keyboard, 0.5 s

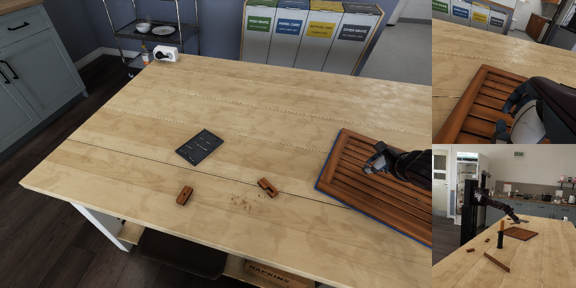R 416 465 351, -25 92 31, 73 -2 68, 5, tips 14 27 90, 15 52 92, 6 37 63, -8 34 55, -18 33 50. Base. Head 16 47. Camera 1299, 0 73 68, 100 0 0

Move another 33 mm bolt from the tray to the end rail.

> a43 f9 w22 i2 e3 j1
